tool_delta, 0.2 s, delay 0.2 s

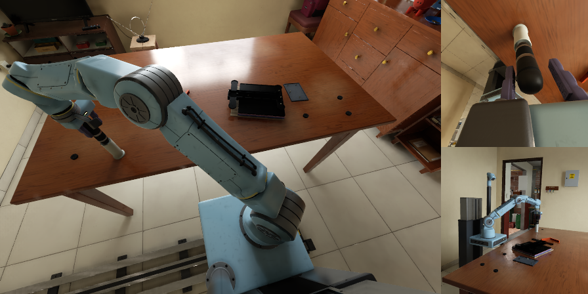R -444 445 340, 0 100 0, 11 0 99, 52. Base. Camera 624, 0 84 54, 100 0 0

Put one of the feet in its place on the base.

R499500446500500500500
